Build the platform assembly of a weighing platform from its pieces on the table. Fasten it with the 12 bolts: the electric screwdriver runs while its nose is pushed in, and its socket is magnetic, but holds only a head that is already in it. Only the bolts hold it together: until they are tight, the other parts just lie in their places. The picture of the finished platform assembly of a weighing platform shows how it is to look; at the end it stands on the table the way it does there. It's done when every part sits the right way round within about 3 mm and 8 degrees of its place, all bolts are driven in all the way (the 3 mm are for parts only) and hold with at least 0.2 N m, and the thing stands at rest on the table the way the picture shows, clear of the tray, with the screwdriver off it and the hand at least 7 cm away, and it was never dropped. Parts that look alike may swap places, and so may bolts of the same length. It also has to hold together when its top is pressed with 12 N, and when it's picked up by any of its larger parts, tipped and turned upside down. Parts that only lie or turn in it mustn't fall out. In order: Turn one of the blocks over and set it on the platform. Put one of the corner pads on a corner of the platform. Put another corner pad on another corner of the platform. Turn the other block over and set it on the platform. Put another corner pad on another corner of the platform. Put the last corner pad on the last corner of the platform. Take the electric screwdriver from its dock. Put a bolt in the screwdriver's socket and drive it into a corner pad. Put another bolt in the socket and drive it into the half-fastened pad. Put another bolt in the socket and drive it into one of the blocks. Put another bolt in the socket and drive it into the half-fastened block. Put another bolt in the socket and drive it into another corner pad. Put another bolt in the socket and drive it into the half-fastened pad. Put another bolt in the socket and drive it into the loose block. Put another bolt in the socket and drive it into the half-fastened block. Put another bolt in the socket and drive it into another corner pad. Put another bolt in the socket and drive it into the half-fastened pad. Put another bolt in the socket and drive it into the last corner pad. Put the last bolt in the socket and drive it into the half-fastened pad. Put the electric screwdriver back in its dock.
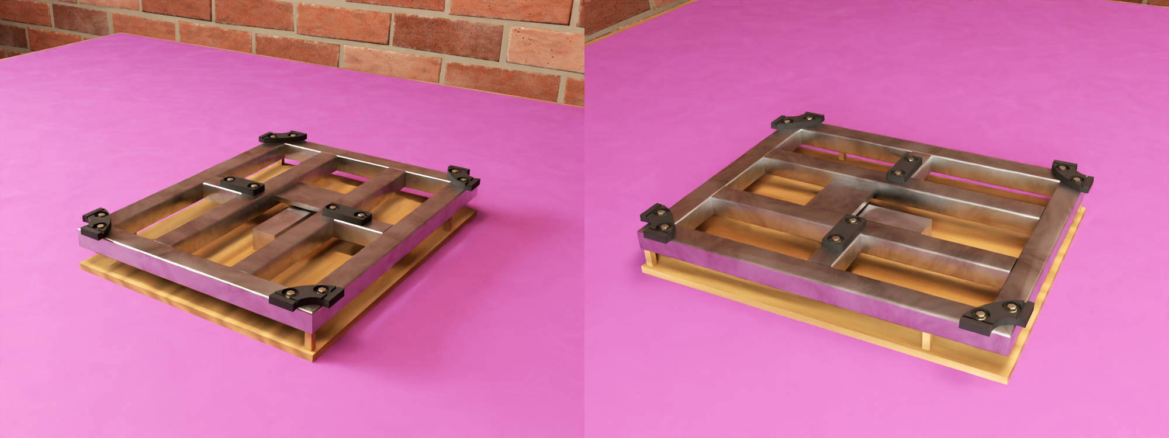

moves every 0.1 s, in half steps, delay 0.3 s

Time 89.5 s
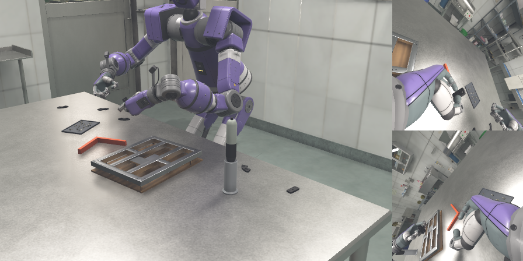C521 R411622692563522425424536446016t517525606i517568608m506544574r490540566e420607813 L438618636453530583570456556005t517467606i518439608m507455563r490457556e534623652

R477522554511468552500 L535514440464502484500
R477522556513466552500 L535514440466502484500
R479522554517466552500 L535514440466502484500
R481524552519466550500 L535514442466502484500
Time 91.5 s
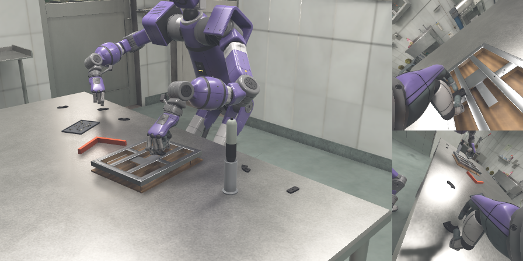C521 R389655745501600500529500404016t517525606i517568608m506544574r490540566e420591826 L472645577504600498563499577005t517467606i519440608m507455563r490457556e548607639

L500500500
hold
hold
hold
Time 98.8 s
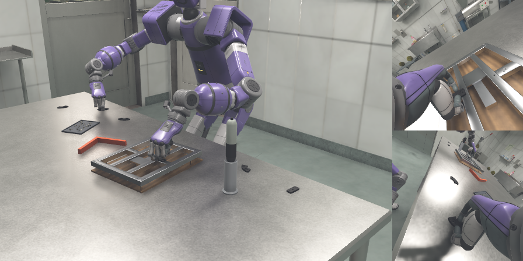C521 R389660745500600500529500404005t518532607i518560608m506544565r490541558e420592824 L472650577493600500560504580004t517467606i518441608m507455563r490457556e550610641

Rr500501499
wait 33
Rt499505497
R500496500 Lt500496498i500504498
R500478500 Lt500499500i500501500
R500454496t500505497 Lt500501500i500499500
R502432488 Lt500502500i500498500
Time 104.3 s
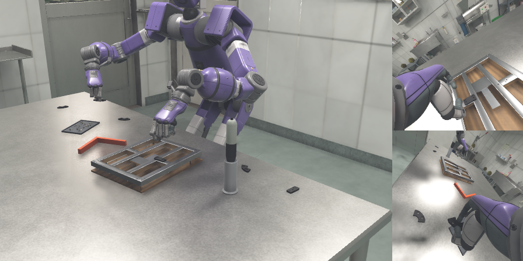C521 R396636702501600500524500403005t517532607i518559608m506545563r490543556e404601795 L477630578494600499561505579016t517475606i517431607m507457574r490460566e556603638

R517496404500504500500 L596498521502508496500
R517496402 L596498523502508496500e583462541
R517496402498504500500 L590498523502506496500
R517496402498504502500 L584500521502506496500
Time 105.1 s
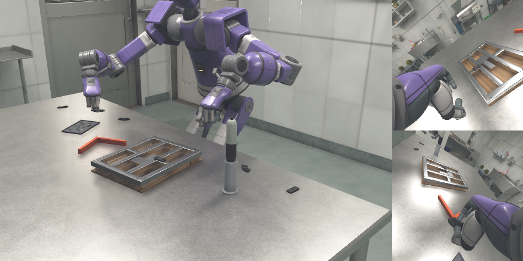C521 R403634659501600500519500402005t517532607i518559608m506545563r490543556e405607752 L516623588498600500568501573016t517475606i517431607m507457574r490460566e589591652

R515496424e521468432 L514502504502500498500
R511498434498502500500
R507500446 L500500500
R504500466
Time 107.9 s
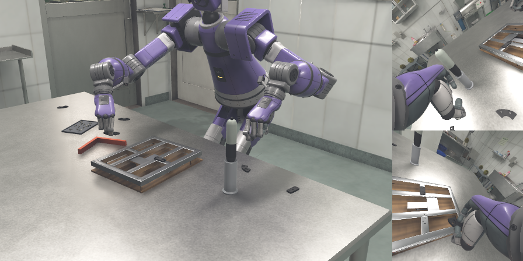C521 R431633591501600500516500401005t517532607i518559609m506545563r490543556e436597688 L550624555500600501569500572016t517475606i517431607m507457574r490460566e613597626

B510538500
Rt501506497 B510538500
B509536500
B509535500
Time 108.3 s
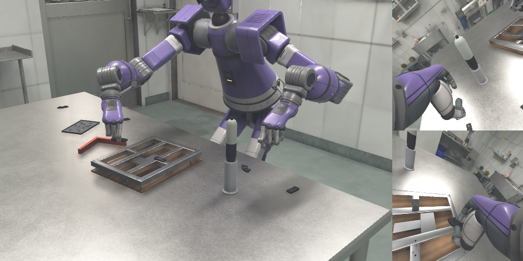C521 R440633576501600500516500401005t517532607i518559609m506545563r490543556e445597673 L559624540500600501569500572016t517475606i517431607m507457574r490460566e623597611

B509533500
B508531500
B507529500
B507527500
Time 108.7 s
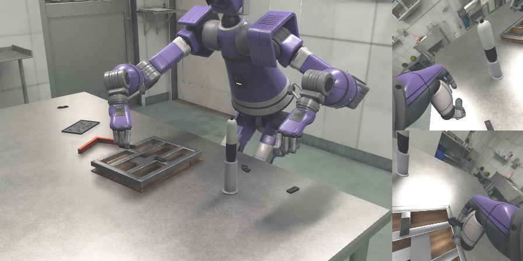C521 R448633564501600500516500401005t517532607i518559609m506545563r490543556e454597659 L567624528500600501569500572016t517475606i517431607m507457574r490460566e631597597

B506524500
B506522500
B505518500
B504514500
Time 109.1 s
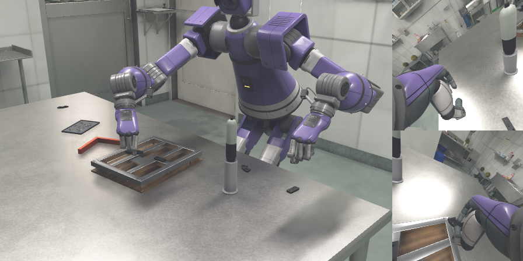C521 R455633551501600500516500401005t517532607i518559609m506545563r490543556e461597647 L575624515499600501569500572016t517475606i517431607m507457574r490460566e638597586

B503511500
B502509500
B501505500
hold
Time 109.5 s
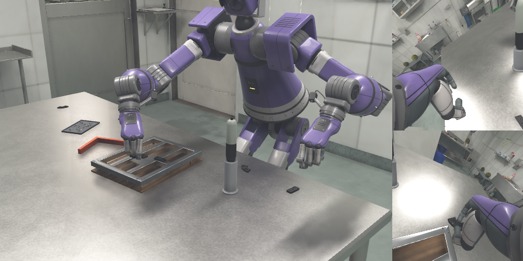C521 R459633545501600500516500401005t517532607i518559609m506545563r490543556e465597640 L578624508500600501569500572016t517475606i517431607m507457574r490460566e643597579

hold
hold
hold
hold
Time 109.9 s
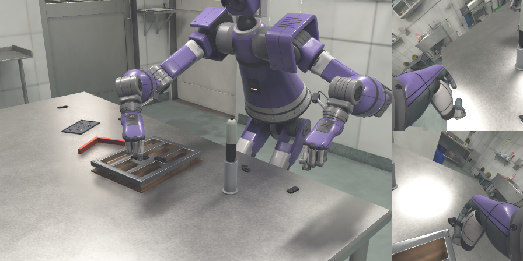C521 R460633543501600500516500401005t517532607i518559609m506545563r490543556e466597638 L579624507500600501569500572016t517475606i517431607m507457574r490460566e644597576

hold
hold
hold
hold
hold
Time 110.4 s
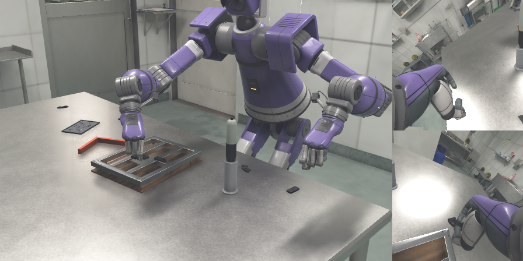C521 R460633543501600500516500401005t517532607i518559609m506545563r490543556e466597638 L579624507500600501569500572016t517475606i517431607m507457574r490460566e644597577

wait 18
Rt502506497
hold
hold
hold
hold
Rt501506497
hold
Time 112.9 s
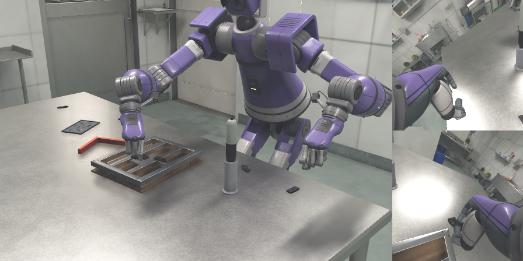C521 R460633543501600500516500401005t518532607i518559608m506545563r490543556e466597638 L579624507500600501569500572016t517475606i517431607m507457574r490460566e644597576

hold
hold
hold
hold
hold
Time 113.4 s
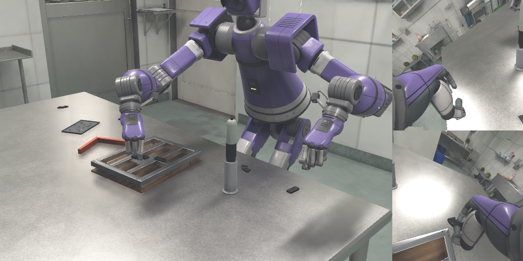C521 R460633543501600500516500401004t518532607i518559608m506545563r490543556e466597638 L579624507500600501569500572016t517475606i517431607m507457574r490460566e644597576

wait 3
R500508500
R500520500
R500534502
R498542502
R498544502
R500542502
R500538502
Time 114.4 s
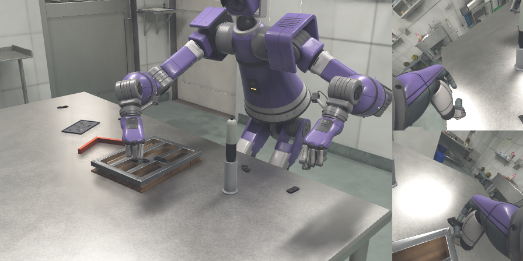C521 R460637544501600500517500401004t518532607i518559608m506545563r490543556e467598639 L579624507500600501569500572016t517475606i517431607m507457574r490460566e644597577

R500532500500500502500
R500520500
hold
hold
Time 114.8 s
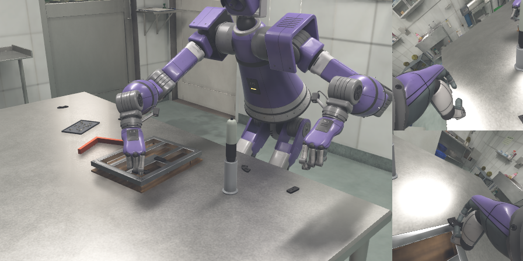C521 R460646544501600501517500401004t518532607i518559608m506545563r490543556e469601639 L579624507500600501569500572016t517475606i517431607m507457574r490460566e644597577

hold
hold
hold
hold
hold
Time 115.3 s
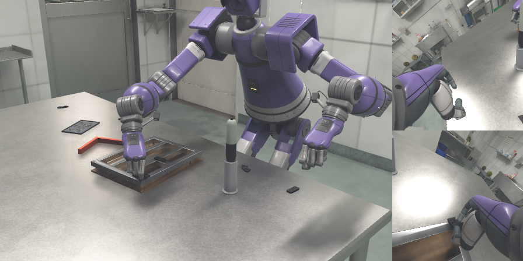C521 R460648544500600500517500401004t518532607i518559608m506545563r490543556e470602639 L579624507500600501569500572016t517475606i517431607m507457574r490460566e644597576

hold
hold
hold
hold
Rt500506496
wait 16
R498502498502502496500
R498504496508502490500
R498502496510502486500
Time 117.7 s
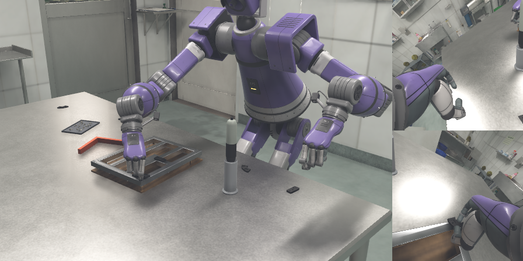C521 R460648544500600500517500401004t518532607i518559608m506545563r490543556e470602639 L579624507500600501569500572016t517475606i517431607m507457574r490460566e644597577

R498502496510502484500
R500504498508502488500
R500504500
R500506500
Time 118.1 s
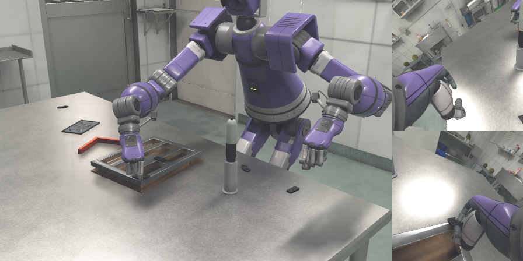C521 R460649544507600505515504401004t518532607i518559608m506545563r490543556e471599635 L579624507500600501569500572016t517475606i517431607m507457574r490460566e644597577

R498506500
R500504500
hold
hold
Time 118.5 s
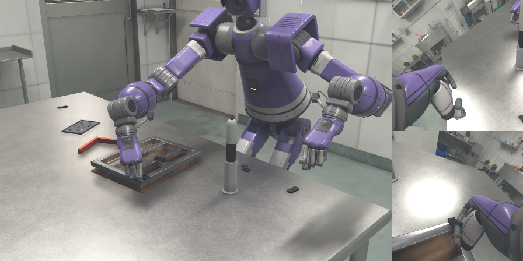C521 R460650543512599508515506401004t518532607i518559608m506545563r490543556e472596632 L579624507500600501569500572016t517475606i517431607m507457574r490460566e644597576

hold
hold
hold
hold
hold
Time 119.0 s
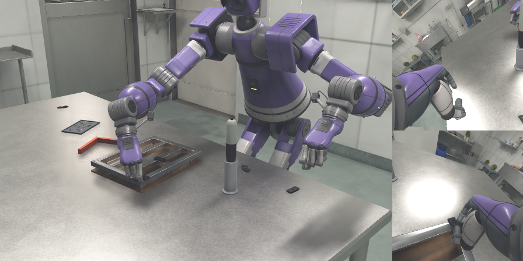C521 R460650543512599508515506401004t518532607i518559608m506545563r490543556e472596632 L579624507500600501569500572016t517475606i517431607m507457574r490460566e644597576

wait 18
Rt499506497
hold
hold
hold
hold
hold
hold
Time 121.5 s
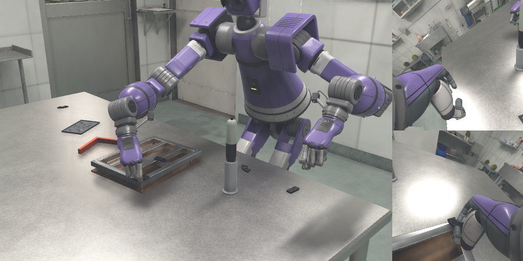C521 R460650543512599508515506401004t517532607i518559608m506545563r490543556e472597632 L579624507500600501569500572016t517475606i517431607m507457574r490460566e644597577

hold
hold
hold
Rt500506496
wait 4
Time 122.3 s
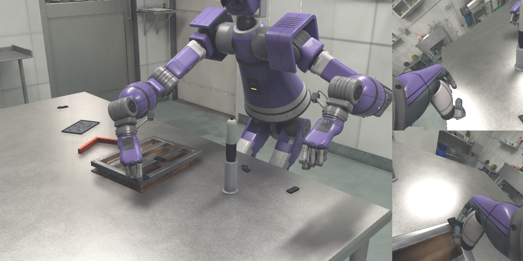C521 R460650543512599508515506401004t517532607i518559608m506545563r490543556e472597632 L579624507500600501569500572016t517475606i517431607m507457574r490460566e644597577

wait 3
Rt500505497i501495497
Rt500502499i500498499
Rt500499500i500501500
hold
Rt500497500i500502500
Rt500497500i500503500
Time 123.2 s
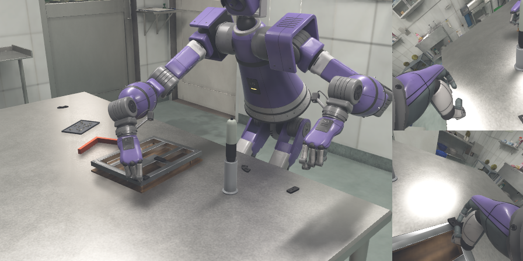C521 R460650543512599508515506401004t517532607i518559608m506545563r490543556e472597632 L579624507500600501569500572016t517475606i517431607m507457574r490460566e644597576

Rt500494501i499506500m500500501r500500501
Rt500494501i499508500m500499505r500499505
Rt500497500m500498507r500497506
Rm500499508r500498507
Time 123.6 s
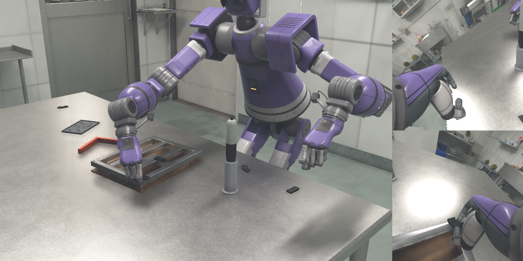C521 R460650543512599508515506401008t517530607i518561608m506545563r490543556e473597632 L579624507500600501569500572016t517475606i517431607m507457574r490460566e644597576

Rm500500506r500499505
Rr500500504
Rm500500502
R500498500
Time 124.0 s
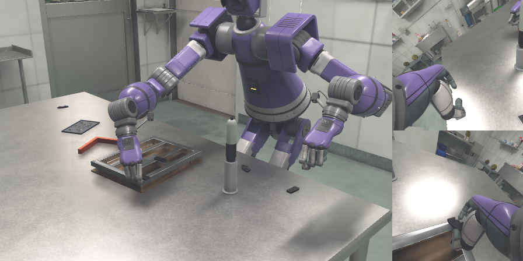C521 R460650543512599508515506401016t517525607i517569608m506543570r490540562e473597632 L579624507500600501569500572016t517475606i517431607m507457574r490460566e644597576

R500492500m500500501
R500486500
R498480500
R498466502
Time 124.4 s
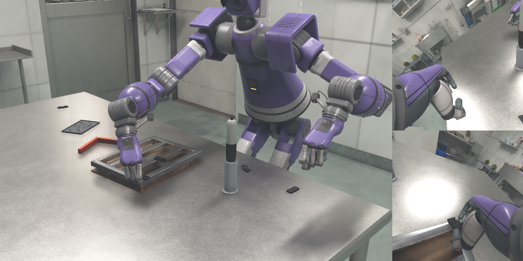C521 R460650543512599508515506401016t517525607i517569608m506543574r490540566e472597632 L579624507500600501569500572016t517475606i517431607m507457574r490460566e644597576

R496450506
R484440528500506500500
R471442552500512500500
R459458575500518500500
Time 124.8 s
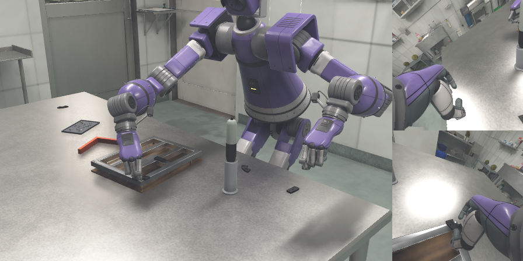C521 R460646544512599508515506401016t517525607i517569608m506543574r490540566e471596633 L579624507500600501569500572016t517475606i517431607m507457574r490460566e644597577

R453478587500524500500e449526593
R449492591500532500500
R447498593500538500500
R449500593500544500500
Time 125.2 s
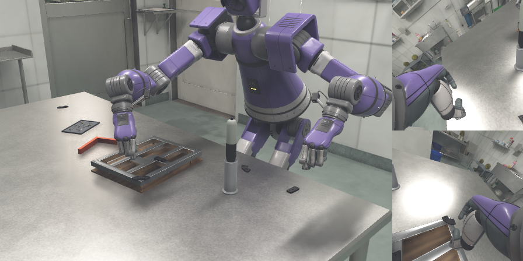C521 R455634551512599507509506401016t517525607i517569608m506543574r490540566e462599645 L579624507499600501569500572016t517475606i517431607m507457574r490460566e644597577

R451500591500546502500
R447500593500550502500
R447502593500550502500
R447502593502550502500
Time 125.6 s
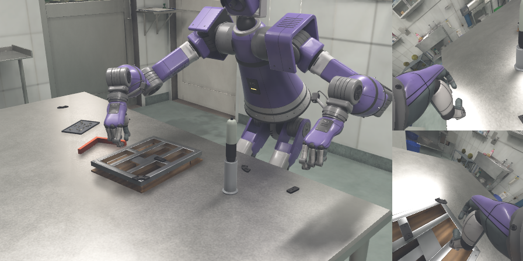C521 R444633571512599503483505402016t517525607i517569608m506543574r490540566e455605666 L579624507499600501569500572016t517475606i517431607m507457574r490460566e644597577

R449500591502550502500
R447500593502552502500
R449500591502550502500
R451500589502548502500
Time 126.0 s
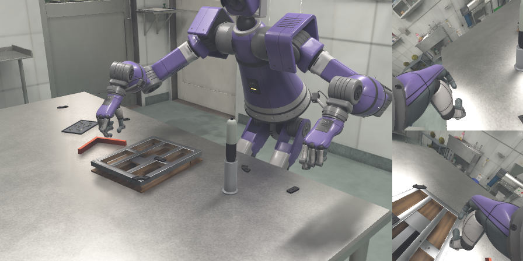C521 R432633593510599498444504417016t517525607i517569608m506543574r490540566e453607685 L579624507499600501569500572016t517475606i517431607m507457574r490460566e644597577

R449500591502550502500
R449502591502550502500
R451502589504550502500
R449502589504550502500e503480542
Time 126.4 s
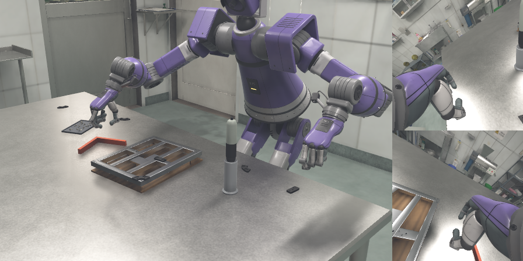C521 R421632613507600495417503444016t517525607i517569608m506543574r490540566e454606700 L579624507499600501569500572016t517475606i517431607m507457574r490460566e644597577

R451502589504550500500
R449502593504550500500
R451502591504550502500
R451500591504550502500
